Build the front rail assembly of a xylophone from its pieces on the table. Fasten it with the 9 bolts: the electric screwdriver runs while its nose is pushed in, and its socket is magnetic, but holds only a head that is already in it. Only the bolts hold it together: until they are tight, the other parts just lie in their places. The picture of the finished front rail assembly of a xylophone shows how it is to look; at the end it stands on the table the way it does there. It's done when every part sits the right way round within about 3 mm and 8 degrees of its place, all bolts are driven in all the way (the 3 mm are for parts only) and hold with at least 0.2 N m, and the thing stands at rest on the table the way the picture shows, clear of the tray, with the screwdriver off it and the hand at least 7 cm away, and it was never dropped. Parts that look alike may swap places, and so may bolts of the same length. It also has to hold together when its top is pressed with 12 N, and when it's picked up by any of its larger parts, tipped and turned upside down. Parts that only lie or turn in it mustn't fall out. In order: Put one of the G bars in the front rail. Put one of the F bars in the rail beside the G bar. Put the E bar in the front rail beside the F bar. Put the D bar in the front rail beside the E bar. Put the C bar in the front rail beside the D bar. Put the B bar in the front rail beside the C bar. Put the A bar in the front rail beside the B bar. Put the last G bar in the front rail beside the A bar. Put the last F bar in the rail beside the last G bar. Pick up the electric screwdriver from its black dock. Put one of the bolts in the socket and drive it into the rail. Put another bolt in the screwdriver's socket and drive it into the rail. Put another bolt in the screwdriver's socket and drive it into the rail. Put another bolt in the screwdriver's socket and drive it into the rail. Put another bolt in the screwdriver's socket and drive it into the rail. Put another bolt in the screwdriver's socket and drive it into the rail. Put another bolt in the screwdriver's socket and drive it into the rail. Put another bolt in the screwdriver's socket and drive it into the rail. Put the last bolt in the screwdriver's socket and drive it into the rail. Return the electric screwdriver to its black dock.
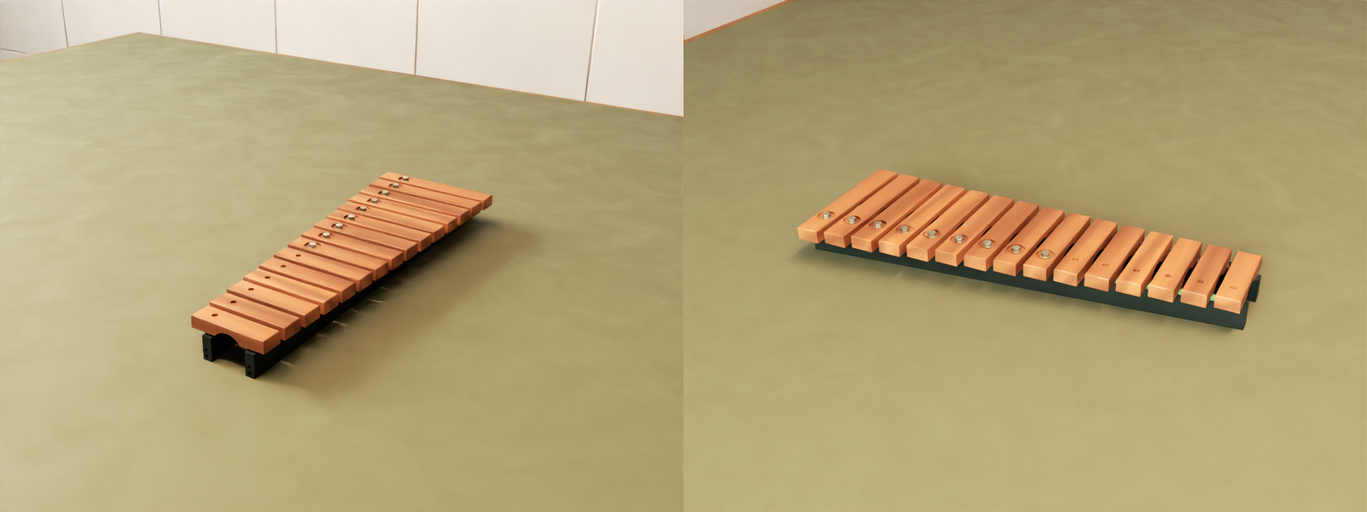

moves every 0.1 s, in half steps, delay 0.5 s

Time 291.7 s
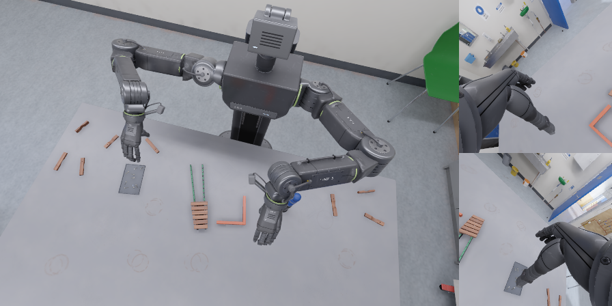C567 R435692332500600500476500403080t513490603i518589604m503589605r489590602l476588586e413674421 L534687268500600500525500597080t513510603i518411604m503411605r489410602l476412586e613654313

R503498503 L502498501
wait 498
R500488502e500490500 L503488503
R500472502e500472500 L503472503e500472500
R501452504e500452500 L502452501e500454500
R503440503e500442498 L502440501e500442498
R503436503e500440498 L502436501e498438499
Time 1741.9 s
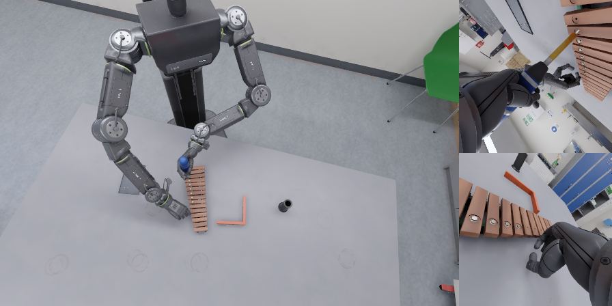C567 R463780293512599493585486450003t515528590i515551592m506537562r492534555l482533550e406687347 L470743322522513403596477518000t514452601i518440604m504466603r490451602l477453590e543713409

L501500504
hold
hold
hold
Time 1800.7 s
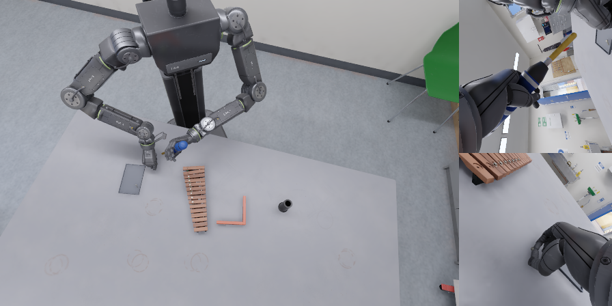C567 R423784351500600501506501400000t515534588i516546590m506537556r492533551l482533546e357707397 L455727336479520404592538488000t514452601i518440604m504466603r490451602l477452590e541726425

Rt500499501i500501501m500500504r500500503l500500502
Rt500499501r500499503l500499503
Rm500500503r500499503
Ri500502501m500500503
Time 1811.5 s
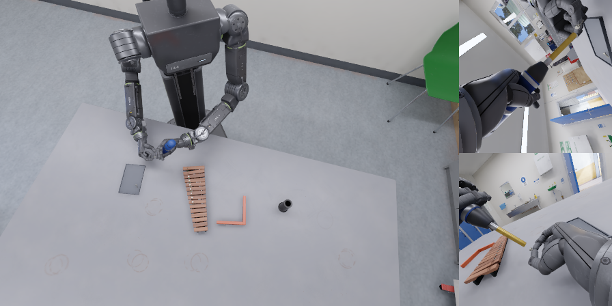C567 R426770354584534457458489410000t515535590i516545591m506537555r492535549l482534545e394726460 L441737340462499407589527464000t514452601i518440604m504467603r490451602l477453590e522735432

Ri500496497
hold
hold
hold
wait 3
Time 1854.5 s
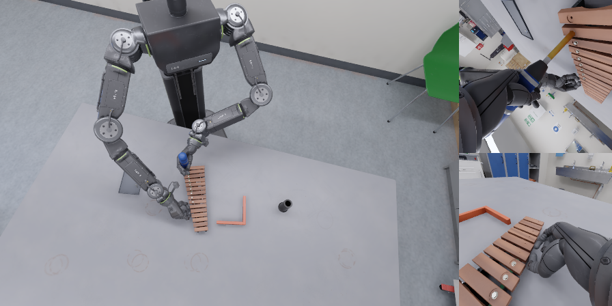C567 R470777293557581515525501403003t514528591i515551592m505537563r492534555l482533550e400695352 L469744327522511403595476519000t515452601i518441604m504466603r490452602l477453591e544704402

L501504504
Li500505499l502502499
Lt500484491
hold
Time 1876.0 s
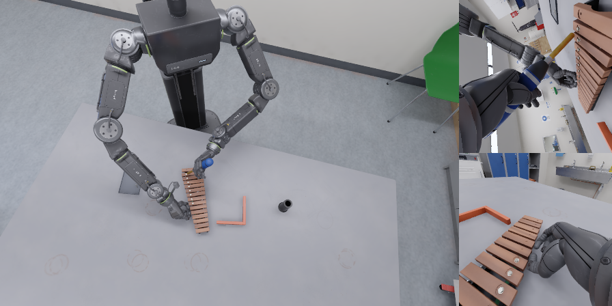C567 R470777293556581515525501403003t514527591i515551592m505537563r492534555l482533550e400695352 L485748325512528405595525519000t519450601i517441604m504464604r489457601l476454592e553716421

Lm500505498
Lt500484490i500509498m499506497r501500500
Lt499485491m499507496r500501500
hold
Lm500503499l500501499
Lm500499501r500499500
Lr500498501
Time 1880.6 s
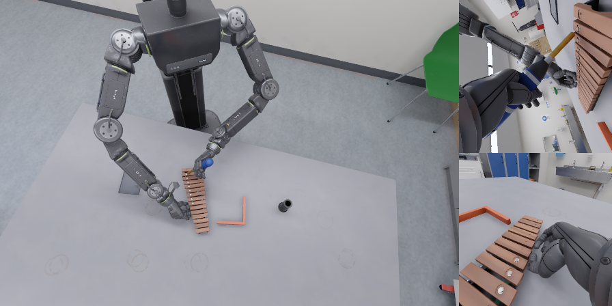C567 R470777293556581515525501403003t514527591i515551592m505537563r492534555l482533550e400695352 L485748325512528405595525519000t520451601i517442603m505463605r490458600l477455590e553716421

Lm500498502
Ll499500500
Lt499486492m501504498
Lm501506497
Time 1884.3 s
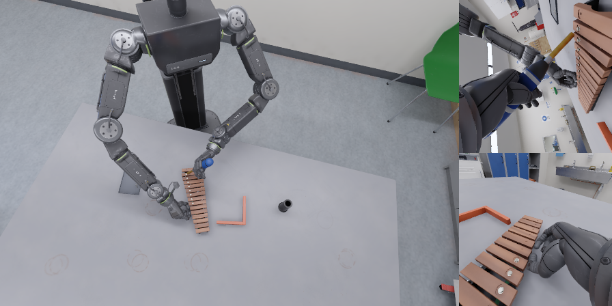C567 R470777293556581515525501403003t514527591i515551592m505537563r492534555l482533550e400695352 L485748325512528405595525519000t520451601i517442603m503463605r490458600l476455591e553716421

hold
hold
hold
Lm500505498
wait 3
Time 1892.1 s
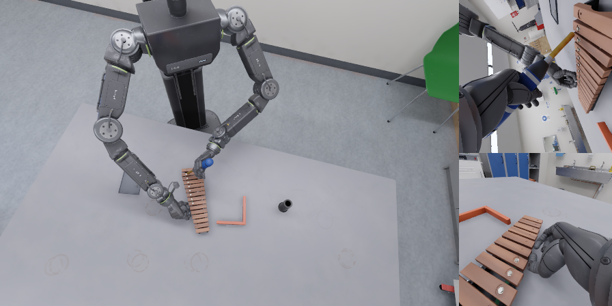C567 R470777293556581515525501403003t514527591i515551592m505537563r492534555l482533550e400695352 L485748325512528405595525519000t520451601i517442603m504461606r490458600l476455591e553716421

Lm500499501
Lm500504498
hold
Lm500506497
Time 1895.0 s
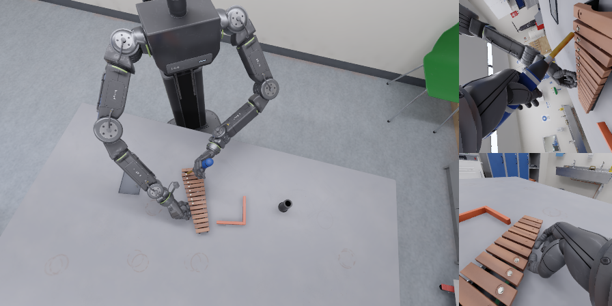C567 R470777293556581515525501403003t514527591i515551592m505537563r492534555l482533550e400695352 L485748325512528405595525519000t520451601i517443603m504462605r490458600l476456590e553716421

Lm500501500
Lm501505498
hold
hold
Lm501503498l500501500
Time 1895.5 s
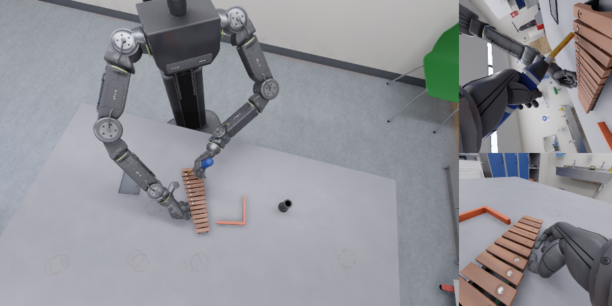C567 R470777293556581515525501403003t514527591i515551592m505537563r492534555l482533550e400695352 L485748325512528405595525519000t520451601i517443603m503463605r490458600l476456590e553716421

hold
Lm501503498l499500500
Lm501504498
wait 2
Lm500505498l501500500
Lm500506497
hold
Lm500504498l501501500
Lm500502500
hold
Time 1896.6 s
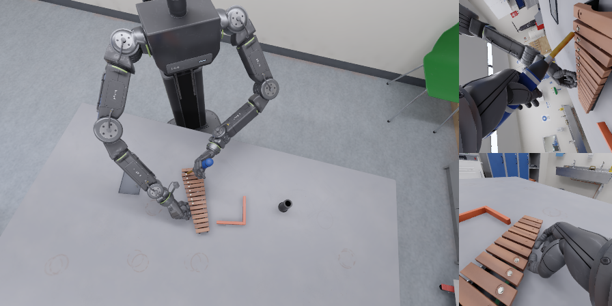C567 R470777293556581515525501403003t514527591i515551592m505537563r492534555l482533550e400695352 L485748325512528405595525519000t520451601i517443603m504463605r490458600l476455590e553716421

hold
Lm501504498
hold
Lm501505497
hold
Lm500505497
hold
Lm500504498
Lm501500501
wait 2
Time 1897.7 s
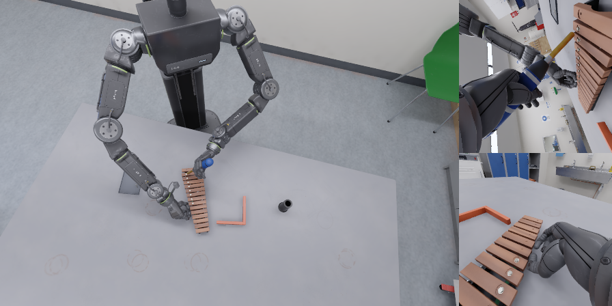C567 R470777293556581515525501403003t514527591i515551592m505537563r492534555l482533550e400695352 L485748325512528405595525519000t520451601i517443603m504463605r490458600l477456591e553716421

Lm501506497
Lm501508495
hold
Lm500506497
Lm500499502l499500500
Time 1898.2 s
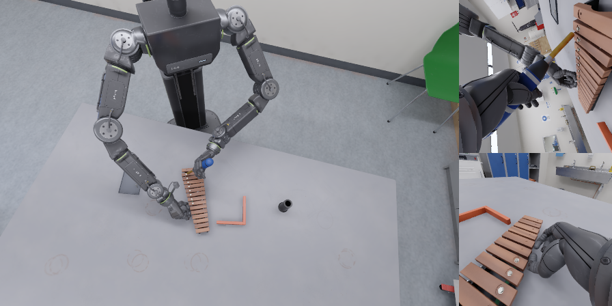C567 R470777293556581515525501403003t514527591i515551592m505537563r492534555l482533550e400695352 L485748325512528405595525519000t520451601i517442603m503462606r490458600l476456591e553716421

Lm500498502
Lm501500500
Lm501505497
Lt499485492m501507496l501500500
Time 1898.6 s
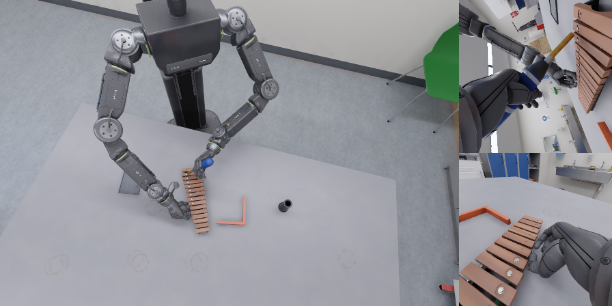C567 R470777293556581515525501403003t514527591i515551592m505537563r492534555l482533550e400695352 L485748325512528405595525519000t520451601i517442603m503464604r490458600l476456591e553716421

hold
Lm501502500
Lm501501500l501501500
hold
Lm501504498
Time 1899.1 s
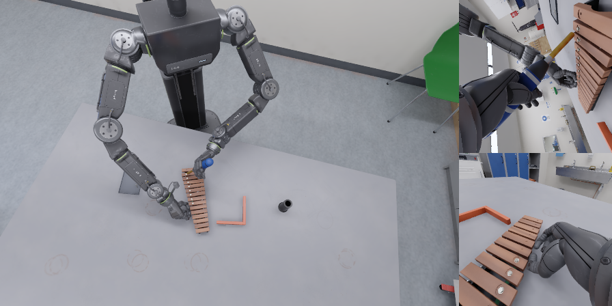C567 R470777293556581515525501403003t514527591i515551592m505537563r492534555l482533550e400695352 L485748325512528405595525519000t520451601i517442603m503462606r490458600l475455591e553716421

Lm501506497
hold
hold
hold
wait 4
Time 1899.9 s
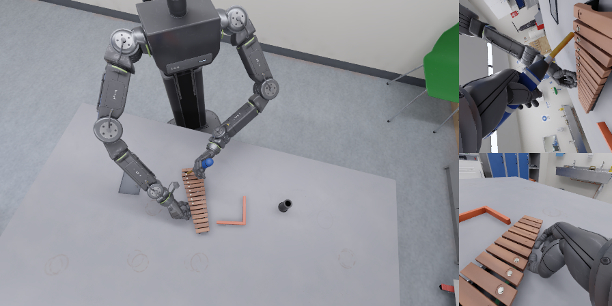C567 R470777293556581515525501403003t514527591i515551592m505537563r492534555l482533550e400695352 L485748325512528405595525519000t520451601i517443603m504463605r490458600l476455591e553716421

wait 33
Lm500505497
hold
Lm501504498
Lm501500500
hold
Lm500505498
Lm500506497
hold
Lm501501500
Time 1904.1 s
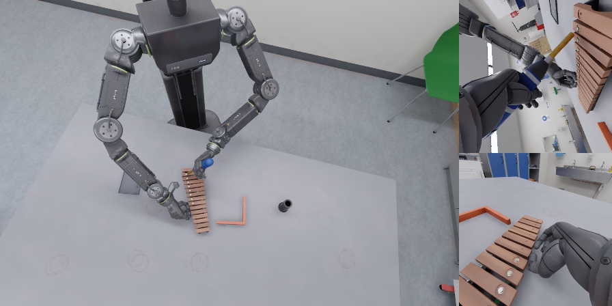C567 R470777293556581515525501403003t514527591i515551592m505537563r492534555l482533550e400695352 L485748325512528405595525519000t520451601i517442603m503464604r490458600l476455591e553716421

Lm501500501
hold
Lm501504497
Lm501507496
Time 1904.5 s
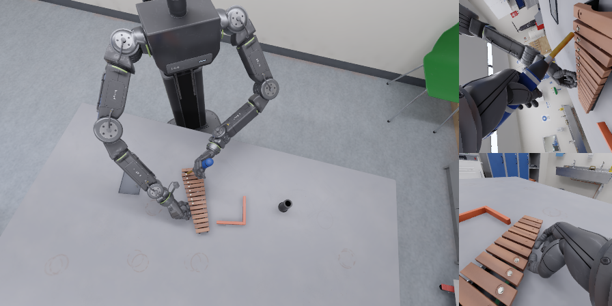C567 R470777293556581515525501403003t514527591i515551592m505537563r492534555l482533550e400695352 L485748325512528405595525519000t520451601i517442603m503464605r490458600l476455591e553716421

hold
hold
Lm500507496
hold
hold
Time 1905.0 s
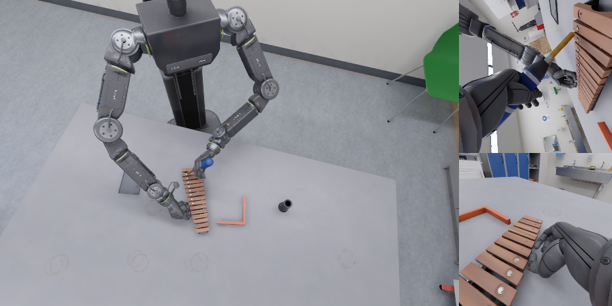C567 R470777293556581515525501403003t514527591i515551592m505537563r492534555l482533550e400695352 L485748325512528405595525519000t520451601i517442603m504462605r490458600l476455591e553716421

Lm500500501
R497490503 L503486503m500498502
R488478501 L507470502
R482454503 L511456501m501504498
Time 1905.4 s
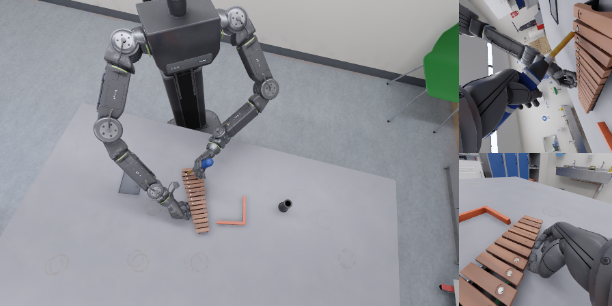C567 R470777293556581515525501403003t514527591i515551592m505537563r492534555l482533550e400695352 L485748325512528405595525519000t520451601i518443603m504464604r490458600l476455591e553716421

R477432508499500502500 L511450501m501506497
R462420522500500506500 L509460502
R442422540499502511500
R425428554499502513500
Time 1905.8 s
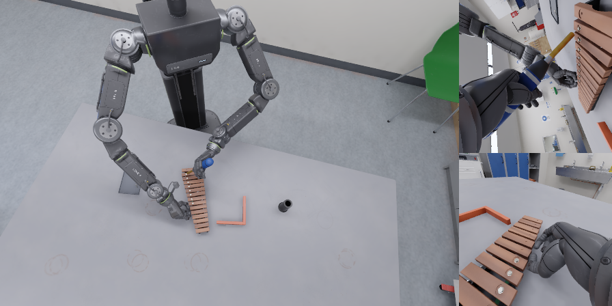C567 R469777293556581515525501403003t514527591i515551592m505537563r492534555l482533550e400695352 L485747325512528405595525519000t520451601i517442603m503462606r490458600l476455591e553716421

R415436563498502515500
R409438565498502517500
R407440563497504521500 L501496504
R403438556497504521500e428424548
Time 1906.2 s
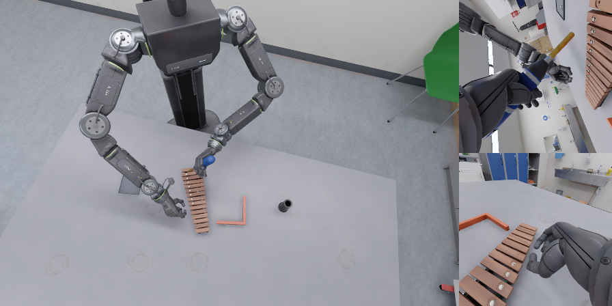C567 R465766294555582514525500403003t514527591i515551592m505537563r492534555l482533550e393686350 L487740324511528405595525519000t520451601i517443603m503463605r490458600l476455591e557712419

R401438548498504523500e424440559 Le500494494
R398440530496504526500
R396442514497504530500 Lm500504498
R401448486496504532500e445496560
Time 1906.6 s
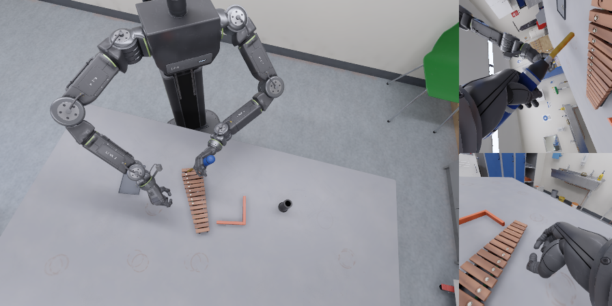C567 R450755304547587511522500403004t514527591i515551592m505537563r492534555l482533550e378671354 L487739324512528405595525519000t520451601i517443603m503463605r490458600l476455591e558711419

R407458458496504532500e468506537 Lm501503499
R418470428496504532500e495506505 Lm501501500l500501499
R429482407496504532500e519506477
R441490398495504530500e535508460 Lm501505497
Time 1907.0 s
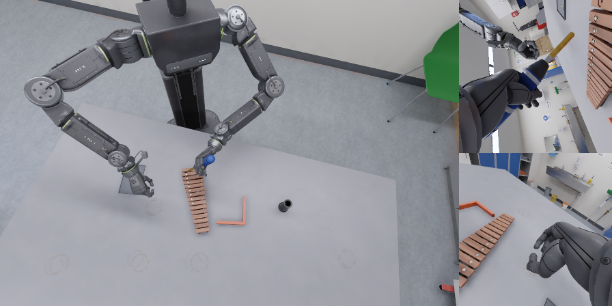C567 R434746310537593508519500402004t514527591i515551592m505537563r492534555l482533550e364660364 L487739325511528405595525519000t520451601i517443603m503463605r490458600l476455591e558711419

R453494396494504526500e543514452 L500498502e494496501
R464496408495504522500e544518454 Lm501507496
R475498428496504516500 Lm500507496
R486500454497504511500e530516472 Lm500506497
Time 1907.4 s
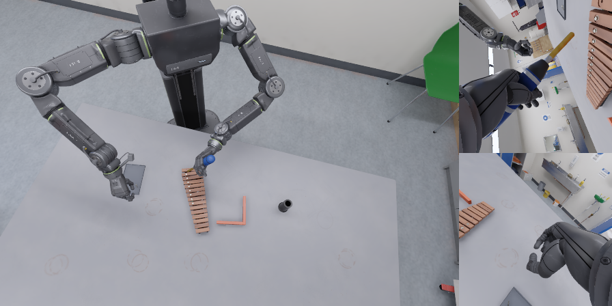C567 R415738302518598504516501401004t514527591i515551592m505537563r492534555l482533550e356660372 L487739325512528405595525519000t520451601i517442603m503462606r490458600l476456590e558711418

R496498476 Lm500499501
Lm500498502
R500496500 Lm500499501
Lm501504498
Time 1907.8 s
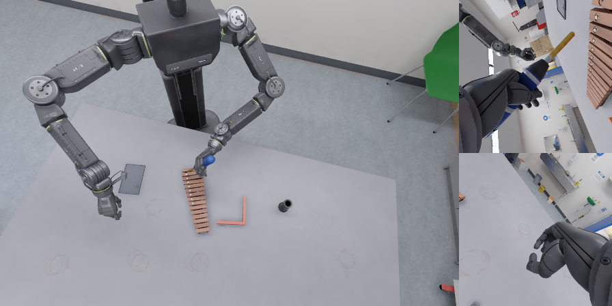C567 R407738285503600502514502401004t514527591i515551592m505537563r492534555l482533550e362662365 L487739324511528405595525519000t520451601i517443603m503464604r490458600l476456590e558711418

Lm501506497
hold
Lm501504498
Lm501502499
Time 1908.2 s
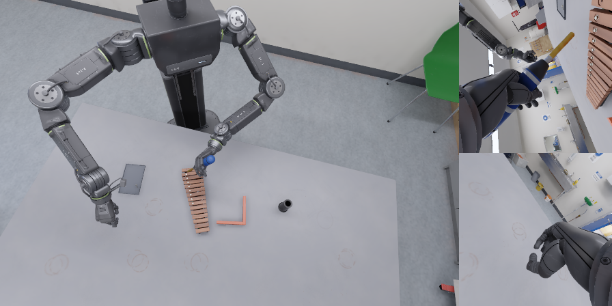C567 R406738280500600501513501401004t514527591i515551592m505537563r492534555l482533550e366664362 L487739324512528405595525519000t520451601i517442603m503461606r490458600l476456590e559711418

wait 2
Lm501504498 B501502498
B503509492
B506518482
Lm501505498 B510528473
B513536465
Lm500506497 B516544457
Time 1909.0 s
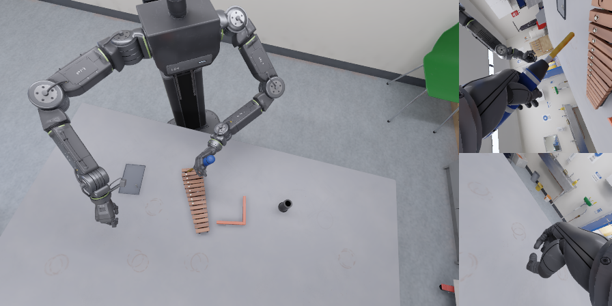C567 R406738280500600501513501401004t514527591i515551592m505537563r492534555l482533550e366664362 L487739324512528405595525519000t520451601i517442603m503463605r490458600l476456590e558711418

Lm500509495 B519551450
Lm499510494 B522556444
Lm499509495 B524560440
Lm500501500 B525563438
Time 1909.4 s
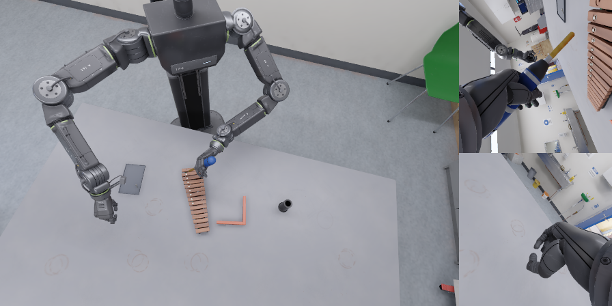C567 R404738284500600501507501400004t514527591i515551592m505537563r492534555l482533550e369664367 L488739323506528404596525513000t520451601i517443603m505463605r490458600l476456590e564711414

Lm500500501 B525565437
B526565436
Lm500504498 B525563437
Lm500505497 B523559441
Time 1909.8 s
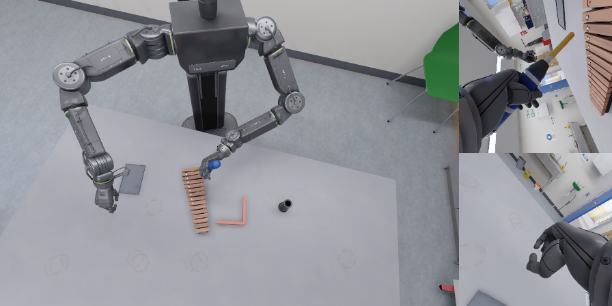C567 R402738294500600501491501400004t514527591i515551592m505537563r492534555l482533550e379664381 L491739320491528404597525498000t520451602i518443603m504466603r490458600l476456590e579711399

B521555446
Lm501501500 B519550451
B517543457
B513535466
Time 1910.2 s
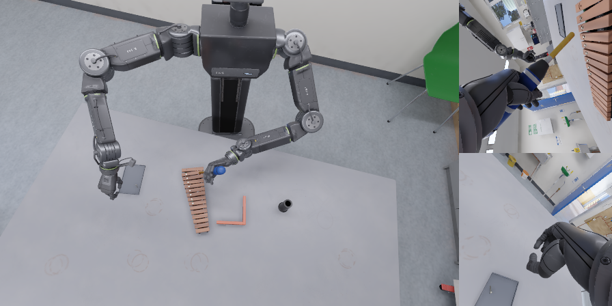C567 R403738307500600501473501404004t514527591i515551592m505537563r492534555l482533550e396664396 L495739316473528408595525480000t520451602i517443603m504462605r490458600l476456590e596711377

Lm501504498 B509527474
Lm501506497 B506517483
B503507492
hold
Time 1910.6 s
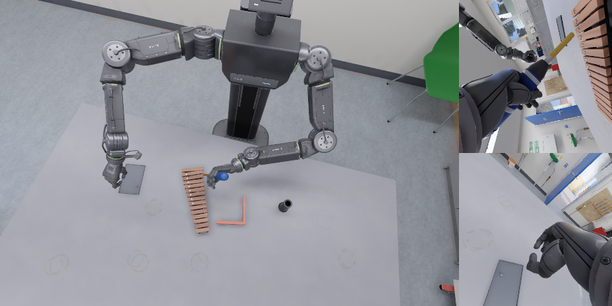C567 R404738317500600501458501409004t514527591i515551592m505537563r492534555l482533550e412664407 L497739311459528413590525465000t520451602i517443603m503463605r490458600l476456590e606711355

hold
hold
hold
hold
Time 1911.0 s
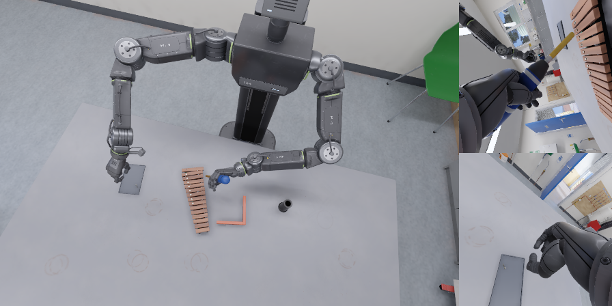C567 R406738321500600501452501412004t514527591i515551592m505537563r492534555l482533550e421664411 L498739309453528416588525459000t520451602i517443603m504463605r490458600l476456590e610711343

hold
hold
Ll500500501
hold
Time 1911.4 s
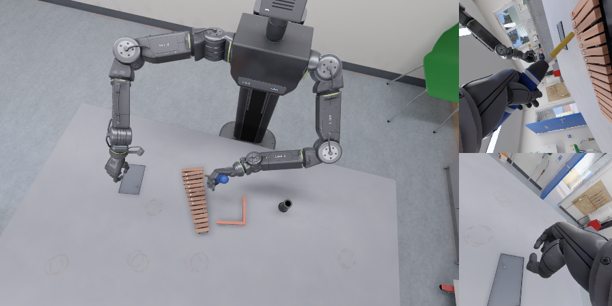C567 R405738322500600501452501412004t514527591i515551592m505537563r492534555l482533550e421664412 L497739310453528416588525459000t520451602i517443603m504463605r490458600l476456590e610711343

hold
Ll501500500
hold
hold
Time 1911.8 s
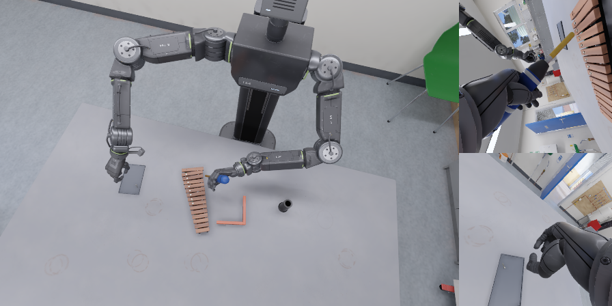C567 R405738322500600501452501412004t514527591i515551592m505537563r492534555l482533550e421664411 L497739309453528416588525459000t520451602i517443603m504463605r490458600l476456590e610711343

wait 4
R503512503
R503536503
R503566505
R503590505
R503606505
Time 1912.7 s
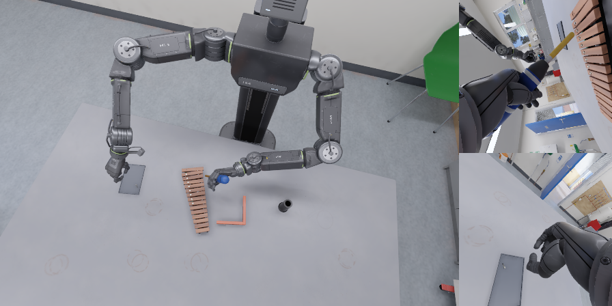C567 R405738322500600501452501412004t514527591i515551592m505537563r492534555l482533550e421664411 L497739309453528416588525459000t520451602i517443603m504463605r490458600l476455591e610711343

R501614504
R501606504
R501590504 Lt499484491
R503560503
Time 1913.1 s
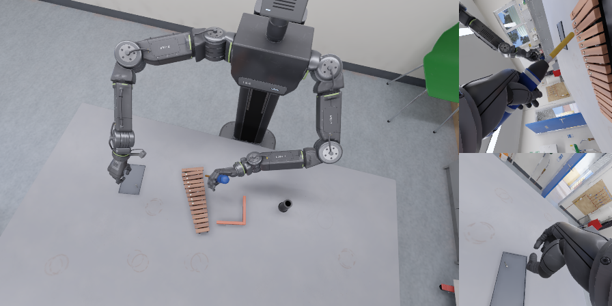C567 R405746322500600501452501412004t514527591i515551592m505537563r492534555l482533550e422666410 L497739309453528416588525459000t520451602i517443603m504463605r490458600l476455591e610711343

R503530503
Lt499486492
Lm500504498
Ll500501499
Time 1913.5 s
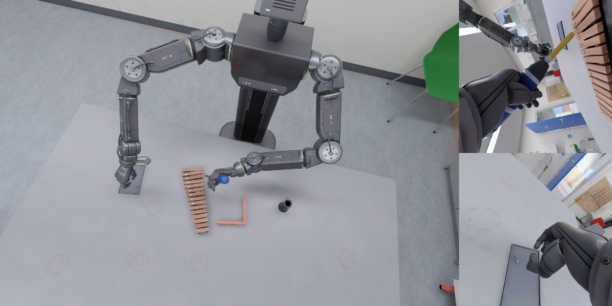C567 R405765322500600501452501412004t514527591i515551592m505537563r492534555l482533550e424674403 L497739309453528416588525459000t520451602i517443603m504463605r490458600l476455591e610711343

Lm500503499
Lt498487493m501500500
hold
Lm501501500
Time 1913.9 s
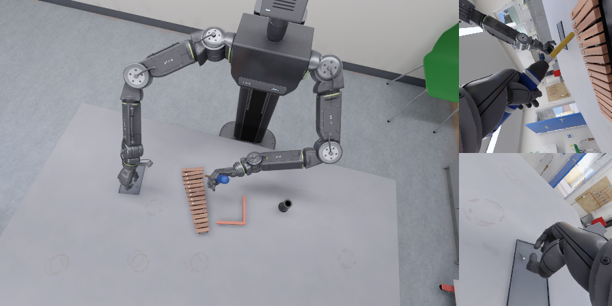C567 R405771322500600501452501412004t514527591i515551592m505537563r492534555l482533550e426679401 L497739309453528416588525459000t520450601i517442603m504464605r490458600l476455591e610711343

Lt499486493m501505498
Lm501506497
Lt499485492m501507496
Lt500483490m500508495
Lm500508495
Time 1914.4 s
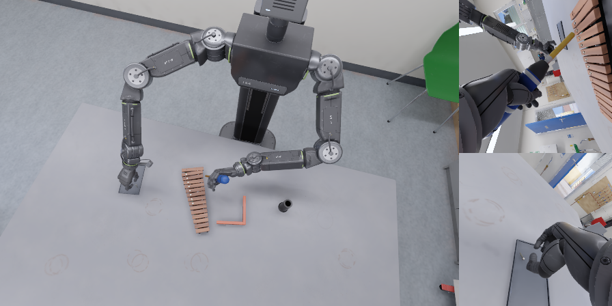C567 R405770322500600501452501412004t514527591i515551592m505537563r492534555l482533550e426679401 L497739309453528416588525459000t519450601i517442603m503463605r490458600l476456590e610711343

Lt500484491m500501500
Lt499486493i500509498m500498502
hold
Lt499485492i500508498m501502500
